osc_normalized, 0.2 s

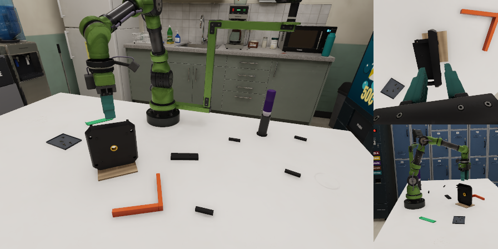R 400 -13 213, 0 0 -100, 74 67 0, 34. Camera 877 353 468, -86 -22 -47, -26 96 3

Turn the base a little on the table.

[0.001, -0.002, -0.023, 0.003, 0.002, -0.091, 0.27]
